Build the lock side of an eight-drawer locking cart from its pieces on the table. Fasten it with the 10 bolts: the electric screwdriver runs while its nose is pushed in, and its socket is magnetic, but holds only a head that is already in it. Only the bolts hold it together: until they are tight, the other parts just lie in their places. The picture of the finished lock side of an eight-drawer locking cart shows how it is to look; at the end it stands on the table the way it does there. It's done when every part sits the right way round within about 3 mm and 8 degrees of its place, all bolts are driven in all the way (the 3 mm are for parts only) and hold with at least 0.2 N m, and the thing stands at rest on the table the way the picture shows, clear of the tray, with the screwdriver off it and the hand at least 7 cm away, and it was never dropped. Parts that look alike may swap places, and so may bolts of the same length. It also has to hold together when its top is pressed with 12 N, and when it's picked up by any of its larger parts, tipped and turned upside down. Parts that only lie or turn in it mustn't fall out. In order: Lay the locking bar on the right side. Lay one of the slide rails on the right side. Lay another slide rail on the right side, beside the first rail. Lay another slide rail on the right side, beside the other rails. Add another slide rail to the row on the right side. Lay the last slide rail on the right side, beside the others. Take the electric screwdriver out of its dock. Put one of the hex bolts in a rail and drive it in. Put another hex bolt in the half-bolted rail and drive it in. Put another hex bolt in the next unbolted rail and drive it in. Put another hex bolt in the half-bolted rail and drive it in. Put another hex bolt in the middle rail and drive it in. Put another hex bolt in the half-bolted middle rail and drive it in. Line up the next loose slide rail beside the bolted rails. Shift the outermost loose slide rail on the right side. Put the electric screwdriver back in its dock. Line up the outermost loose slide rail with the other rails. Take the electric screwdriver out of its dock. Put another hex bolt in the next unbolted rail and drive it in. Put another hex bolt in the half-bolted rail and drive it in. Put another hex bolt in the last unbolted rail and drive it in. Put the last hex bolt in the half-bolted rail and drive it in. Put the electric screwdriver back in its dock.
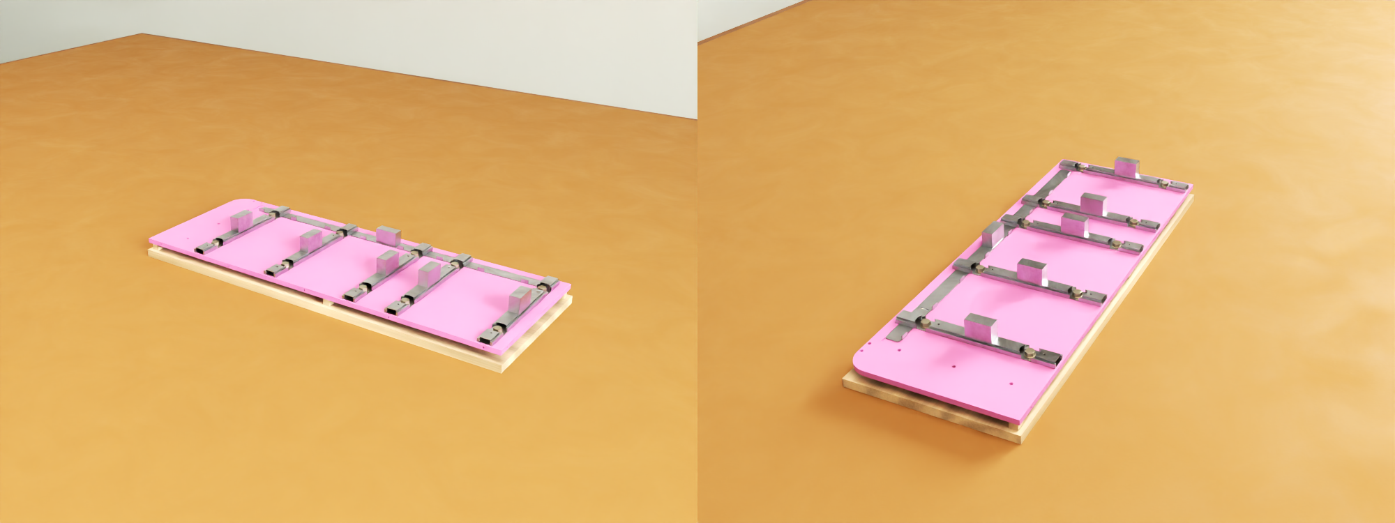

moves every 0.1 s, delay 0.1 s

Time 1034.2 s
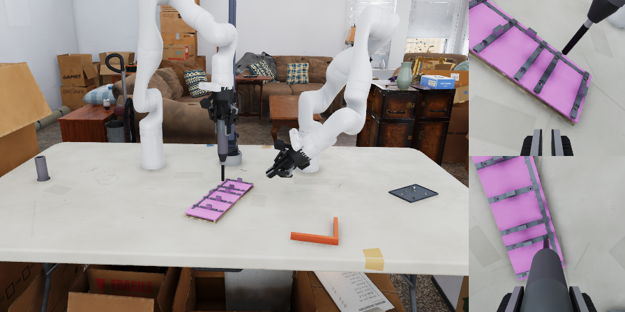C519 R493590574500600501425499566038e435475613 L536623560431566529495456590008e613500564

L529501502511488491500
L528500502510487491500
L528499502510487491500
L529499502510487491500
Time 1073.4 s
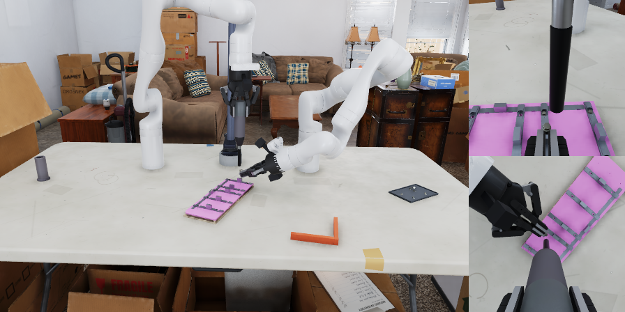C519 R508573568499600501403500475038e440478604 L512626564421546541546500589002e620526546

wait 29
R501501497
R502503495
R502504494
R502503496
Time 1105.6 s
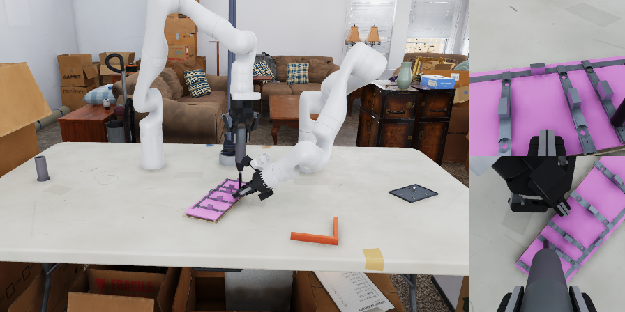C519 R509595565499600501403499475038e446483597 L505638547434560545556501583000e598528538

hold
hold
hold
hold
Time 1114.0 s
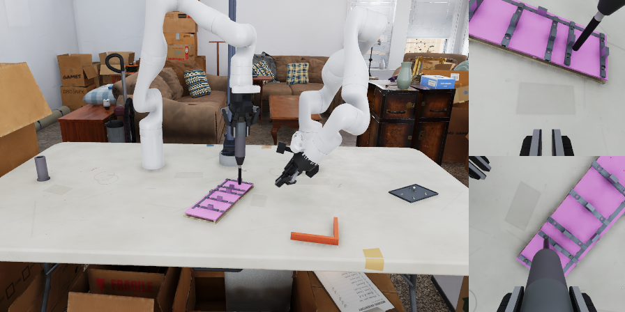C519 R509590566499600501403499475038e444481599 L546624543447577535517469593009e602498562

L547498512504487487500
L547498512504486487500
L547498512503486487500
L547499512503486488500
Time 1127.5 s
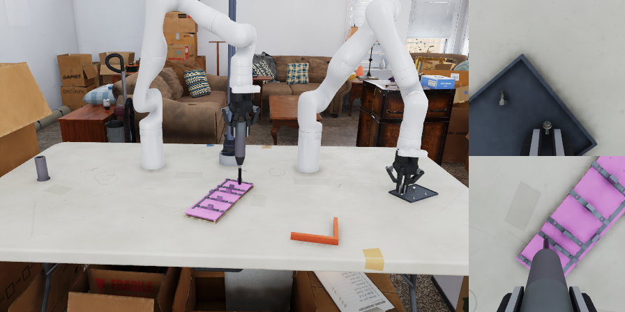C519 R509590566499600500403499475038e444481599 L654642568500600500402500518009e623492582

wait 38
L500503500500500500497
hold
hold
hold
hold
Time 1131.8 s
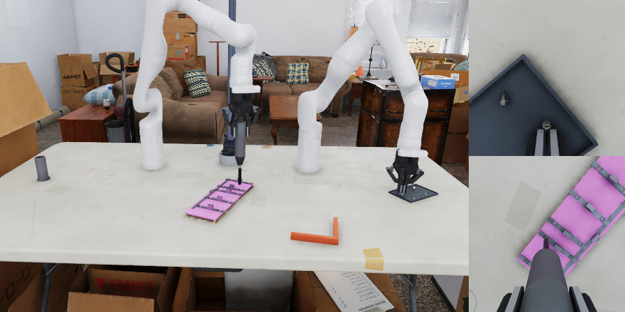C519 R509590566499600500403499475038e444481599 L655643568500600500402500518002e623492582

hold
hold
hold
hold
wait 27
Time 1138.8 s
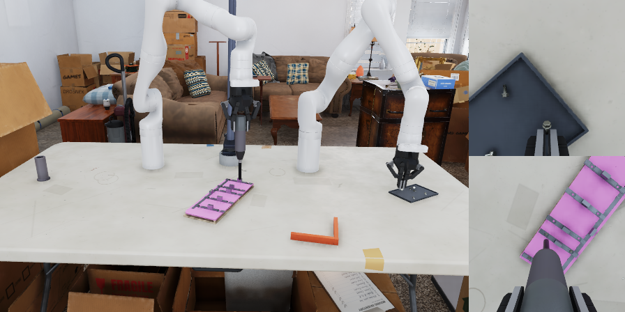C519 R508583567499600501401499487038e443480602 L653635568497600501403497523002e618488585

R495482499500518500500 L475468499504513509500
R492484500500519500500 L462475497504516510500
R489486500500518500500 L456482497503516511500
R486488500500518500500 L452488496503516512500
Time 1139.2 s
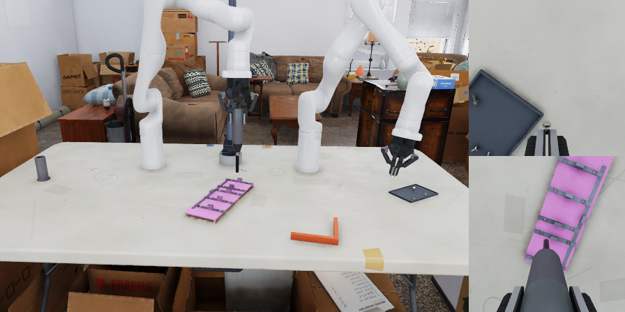C519 R506577566499600501401499511038e441478605 L642625567487599507409485540002e612484588

R483491500500518500500 L452490494503515512500
R482493500500518500500 L452493494502515512500
R482494499500518500500 L452494495501515513500
R482495500500518501500 L451495496501515514500
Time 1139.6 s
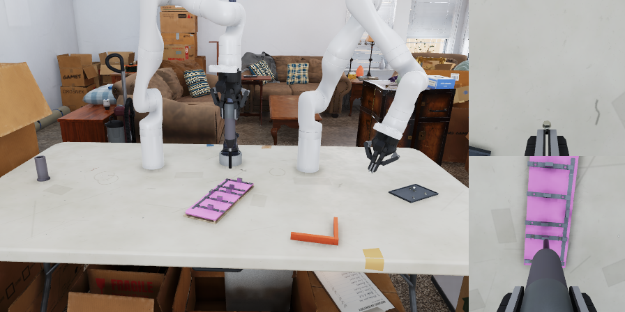C519 R498574566500600501408500540038e435475611 L620620565471595515426468560002e609483589

R482495500500518501500 L451495496500515513500
R485496501500516500500 L452493497500514513500
R486497500500514500500 L451492498499514514500
R491497500500509500500 L451493497498514514500
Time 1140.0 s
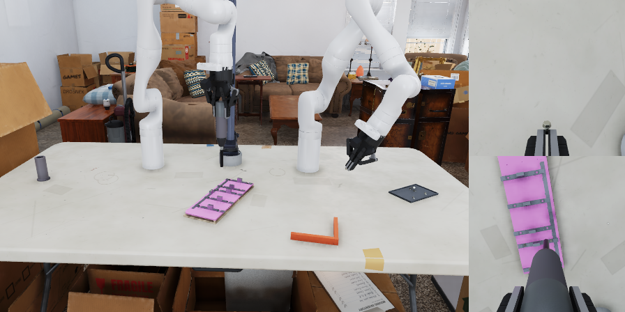C519 R492573566500600501419499559038e433474614 L602618563460589521444458572002e608484587

L450495498498513514500
L450497498498513515500e501508485
L450499498497512515500
L451501497496512515500
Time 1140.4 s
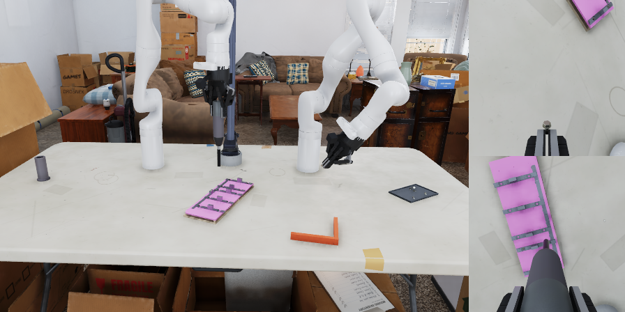C519 R490572566500600501422499563038e431474615 L578616562446579528472452583002e609487581

L451503497496512515500
L452505496496511515500
L451507496495510515500
L452508496495510516500
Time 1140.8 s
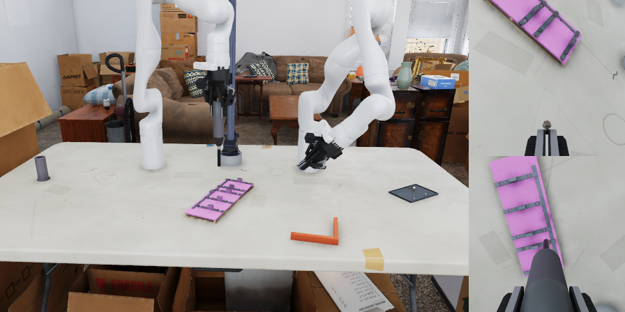C519 R490572567500600501422499563038e431474615 L557618560436569534497454589002e611494571

L452507497494510516500
L453508496494509516500
L452509495494508516500e506533469
L453510494493507516500
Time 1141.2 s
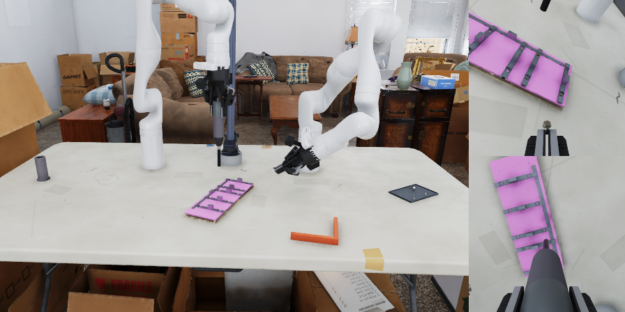C519 R490572567500600501422499563038e431474615 L537621559427556539520463591002e614507558

L452509495492507517500
L452508496492507517500
L452508497493506516500e499543470
L453507499492505516500
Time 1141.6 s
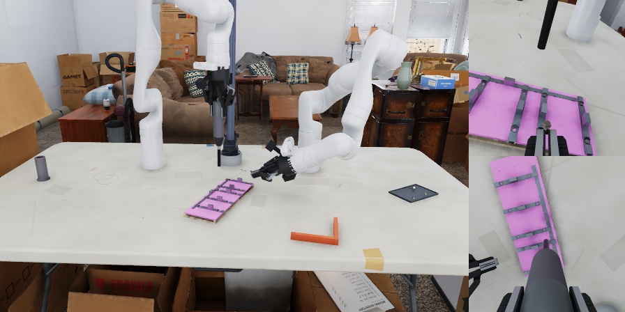C519 R490572567500600501422499563038e431474615 L517624557419542542537479591002e615524545

L452506503492505517500
L456504507493504515500
L462503510494503512500
L471502510496501507500
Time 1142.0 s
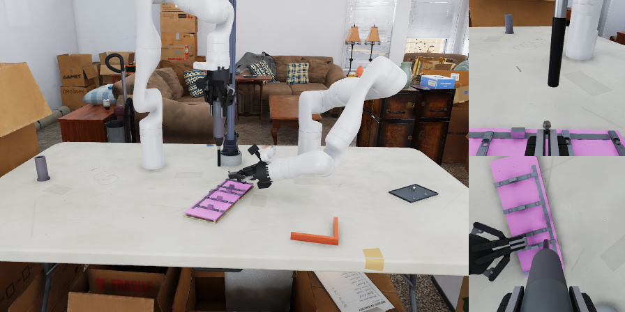C519 R490572567500600501422499563038e431474615 L498626560415528545546498589002e613542536

L478503509498500503500e491514493
L486502507
hold
hold
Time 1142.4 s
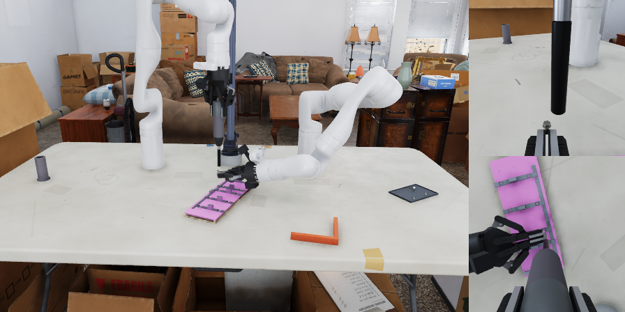C519 R490572566500600501422499563038e431474615 L492626563415527545546500589002e610545534

hold
hold
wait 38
R499500498500501500500
R499502496500502500500
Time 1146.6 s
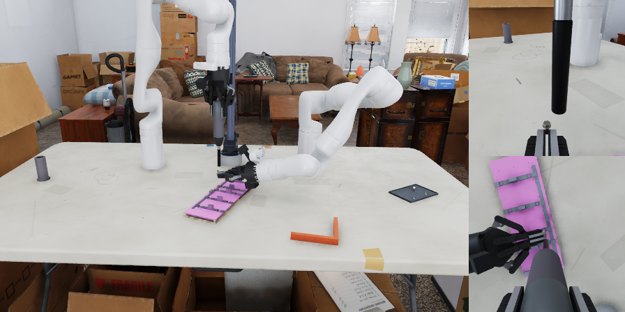C519 R490572566500600501422499563038e431474615 L492626563414527544546500589002e611545534

R498504495500502500500
R498503497500502500500
R498502498
R499502499
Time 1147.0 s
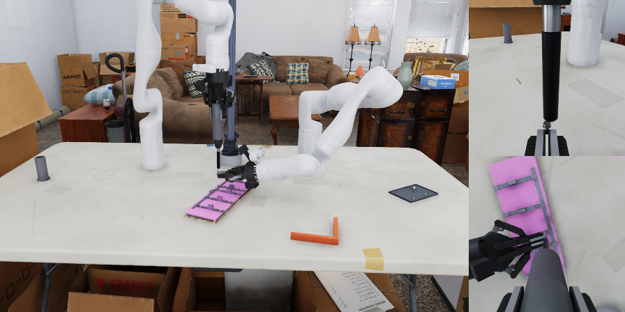C519 R489574565500600501424499565038e432474614 L492626563414527544546500589002e611545534

R500503499
hold
R500500500
hold
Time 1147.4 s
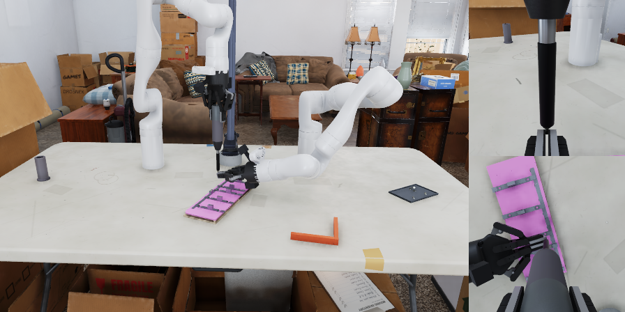C519 R489576565500600501424499565038e432474614 L492626563414527544546500589002e611545534

R500499500
R500499500
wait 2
R500500500
hold
R500500500
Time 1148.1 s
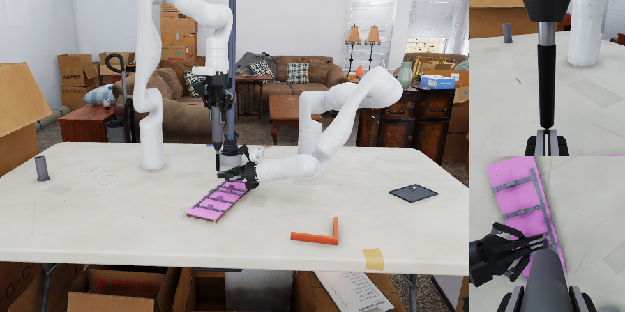C519 R489576564500600501424499565038e432474613 L492627563414527544546500589002e611545534

hold
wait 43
L500500500500500500506
hold
hold
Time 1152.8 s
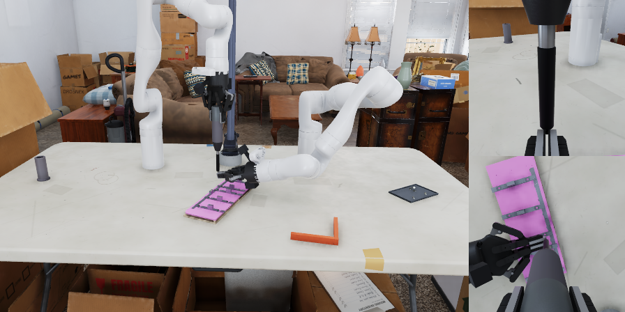C519 R489576564500600501424499565038e432474613 L492627563414527544546500589009e611545534

hold
hold
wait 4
L503501499
L507501497
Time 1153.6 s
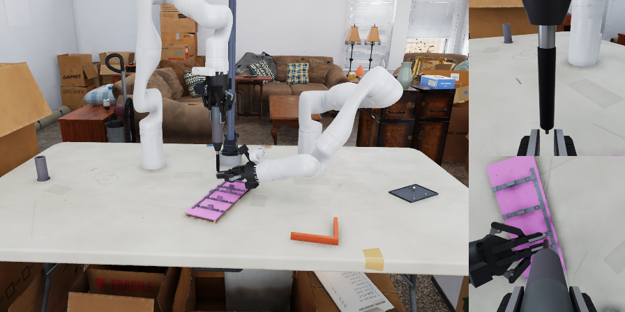C519 R489576564500600501424499565038e432474614 L492627563414527544546500589012e611545534

L511501494499499498500
R500499500 L513501493497499494488
R501506502 L516503493495498489500
R502516503 L518505493493498486500
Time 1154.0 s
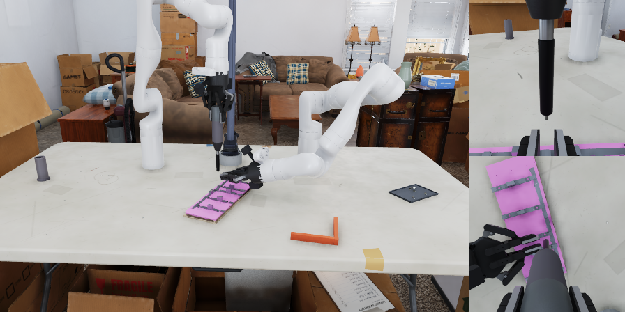C519 R489576564500600501424499565038e432474613 L497627561416533542545500589011e612537537

R502523504 L517510493492497485500
R501525503 L513515494493498486500
R501523502 L507516497496499491500
R501519501 L502514498498499496500
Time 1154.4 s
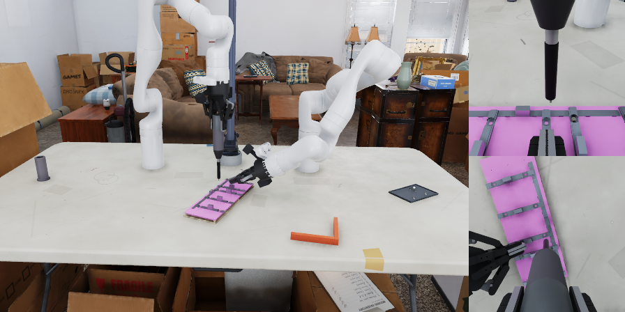C519 R490587566500600501424499565038e435475611 L503632558423553535542500591000e607525542

R501509500 L500512500
R500502500 L500509500
L500505500
L500502500
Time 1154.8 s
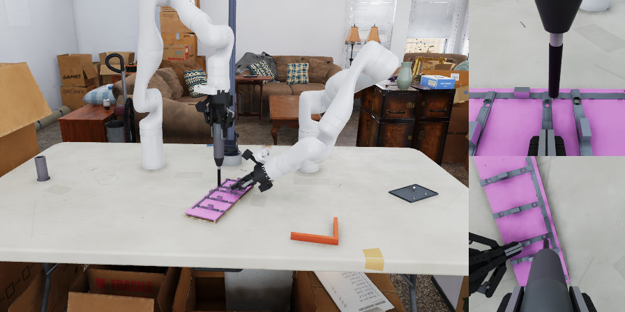C519 R490591566500600501424499565038e436476610 L503636558423554535541500591000e607528540

hold
hold
hold
hold
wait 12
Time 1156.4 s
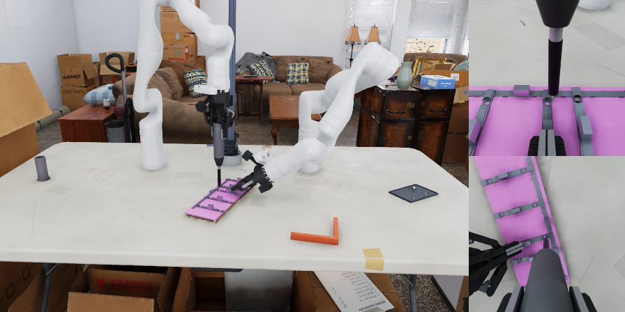C519 R490591566500600501424499565038e436476610 L503637558423554535541500591000e607528540

hold
hold
hold
hold
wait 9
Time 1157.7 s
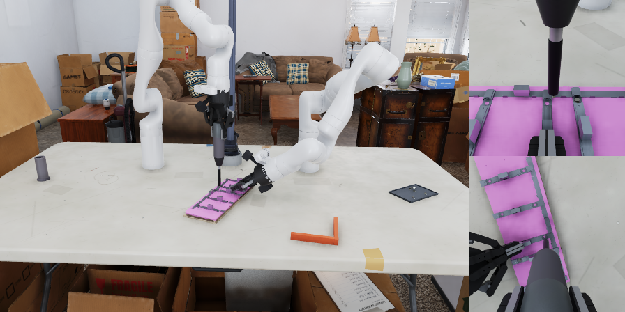C519 R490591566500600501424499565038e436476610 L503637558423554535541500591000e607528540

hold
hold
hold
hold
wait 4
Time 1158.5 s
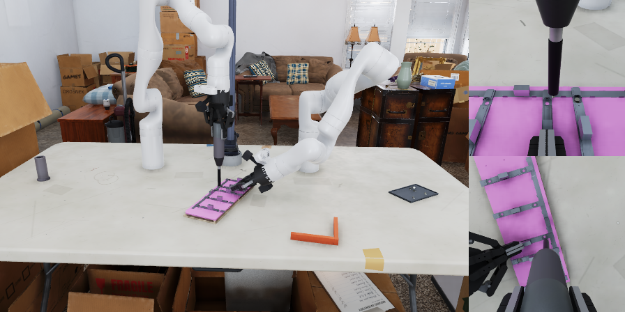C519 R490591566500600501424499565038e436476610 L503637558423554535541500591000e607528540

hold
hold
hold
hold
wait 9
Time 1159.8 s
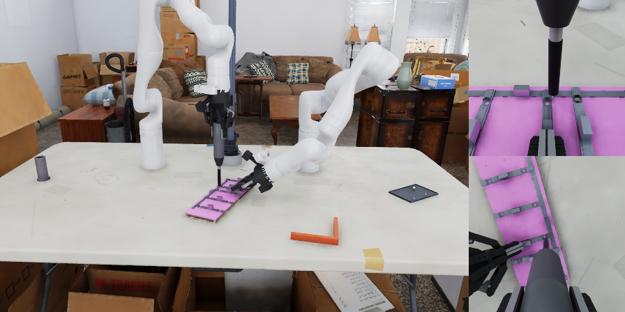C519 R490591566500600501424499565038e436476610 L503637558423554535541500591000e607528540

hold
hold
hold
hold
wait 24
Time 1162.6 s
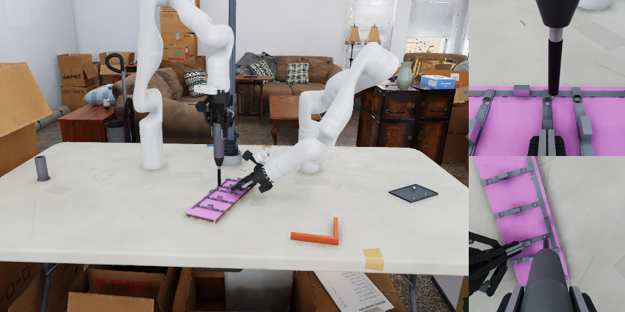C519 R490591566500600501424499565038e436476610 L503637558423554535541500591000e607528540

hold
hold
hold
hold
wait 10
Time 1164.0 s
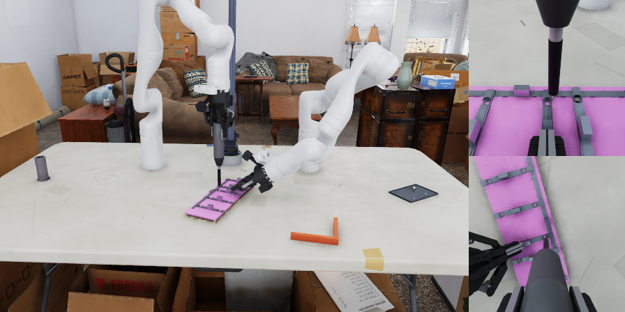C519 R490591566500600501424499565038e436476610 L503637558423554535541500591000e607528540

hold
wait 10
R499498500 L500500500500500500514
R499488499 L500499500500500500508
R498476499 L500497500
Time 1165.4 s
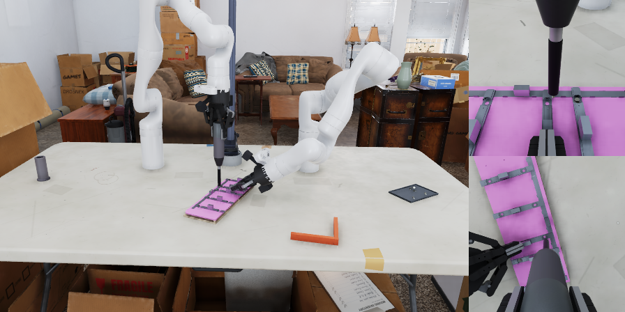C519 R490590566500600501424499565038e435475610 L503637558423554535541500591013e607528540

R497466499 L502488499e496485507
R494464501 L505479498500500499511
R486468500 L504479498497501494500
R476475498 L501486500494501488500
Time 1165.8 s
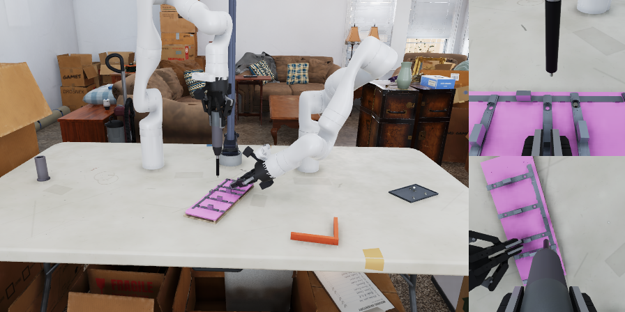C519 R488577566500600501424499565038e430473616 L505631557424556534541500591006e604518545

R467485496 L497489502493501484500
R465492496 L497491502492500482500
R463496496 L496492502492500482500
R462496496 L494494503492500483500
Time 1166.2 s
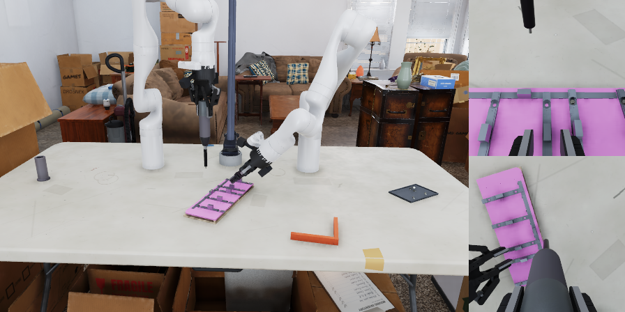C519 R474572564500600501424499565038e423471622 L504627558440575528542500591023e585498559

R463496496 L494495502492500483500
R465497495 L494495503492500483500
R467497495 L493495502492500484500
R468497495 L493496503492500485500
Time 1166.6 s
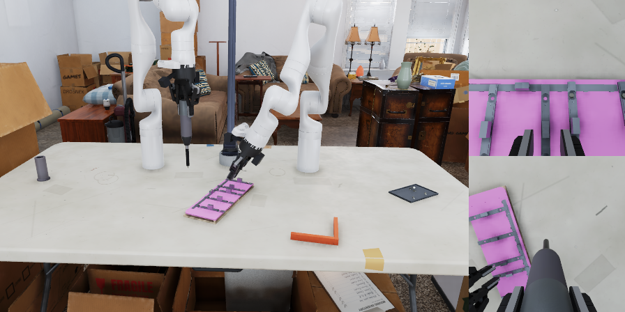C519 R459571562500600501424500565038e419471627 L501625559459589519542499591023e565487575

R467498497 L493497503493500485500
R467497498 L494499503493501485500
R467497498 L494501503493501484500
R466496497 L495504502492500483500
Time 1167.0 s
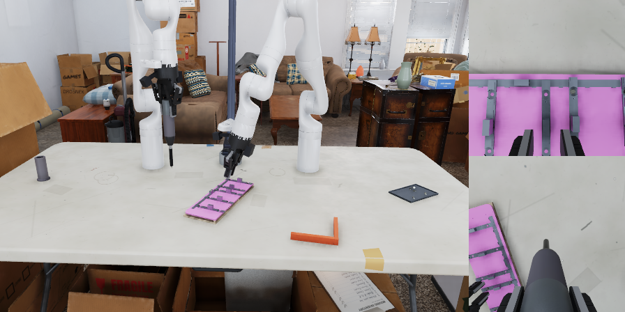C519 R446570561500600501424500565038e416470632 L499624561479597511542499591023e549484588

R463496496 L497508502492500483500
R462496496 L499515502494500487500
R462496497 L499519500496500492500
R463496495 L501515500
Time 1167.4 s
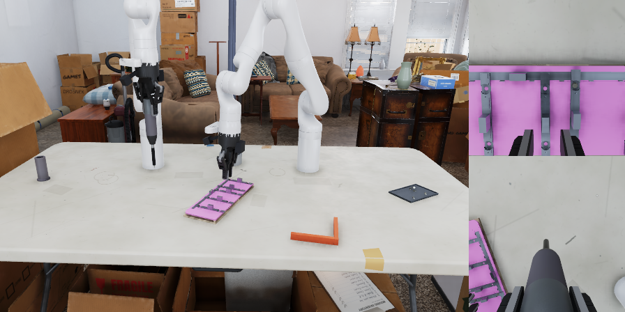C519 R432569560500600501424500565038e415470634 L497626561497600502542500591023e537486594

R463496494 L500506500
R467497494
R472497496
R483497498
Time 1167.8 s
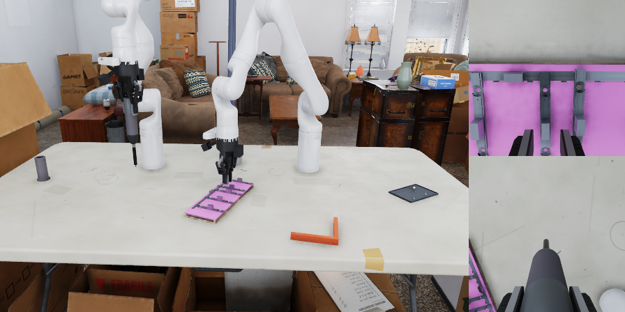C519 R415568557500600501424500565038e415470633 L497630561500600501542499591023e533489594

hold
R500499500
hold
hold
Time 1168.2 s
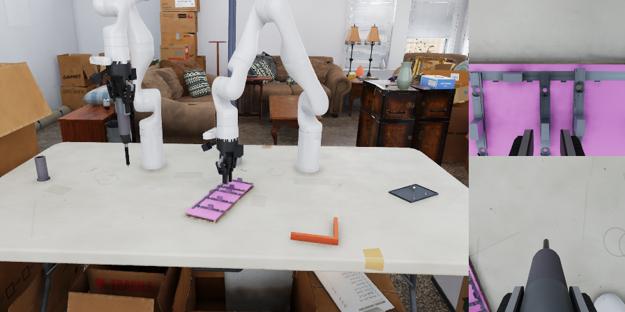C519 R412568557500600501424499565038e415470633 L497630561500600501542499591023e533489594

hold
hold
hold
hold
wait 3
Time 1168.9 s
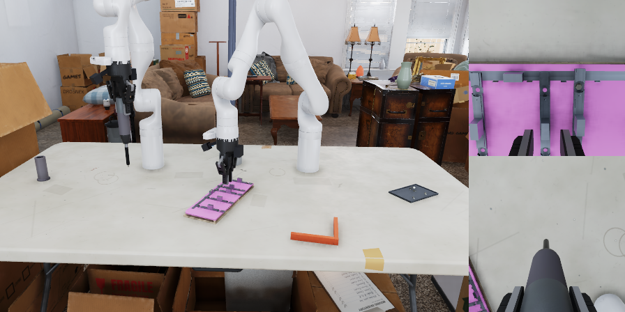C519 R413568557500600501424499565038e415470633 L497630561500600501542499591023e533489594

hold
hold
hold
hold
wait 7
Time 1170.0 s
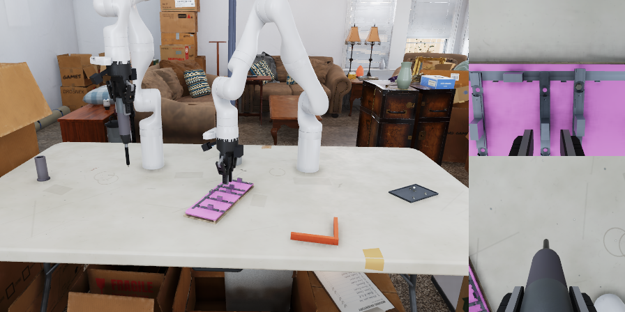C519 R413568557500600501424499565038e415470633 L497630561500600501542499591023e533489594

hold
hold
hold
hold
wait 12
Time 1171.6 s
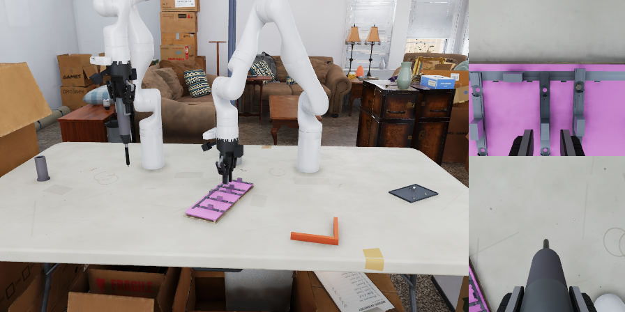C519 R413568557500600501424499565038e415470633 L497630561500600501542499591023e533489594

hold
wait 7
L501505499
L502513498
L503518498
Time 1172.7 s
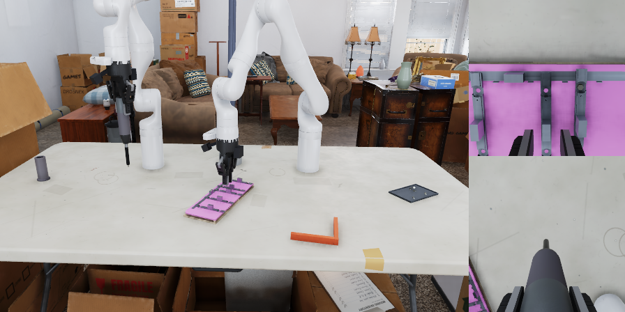C519 R413568557500600501424499565038e415470633 L498633561500600501542499591023e532490593

L502516498
L501510499e493505499
hold
hold
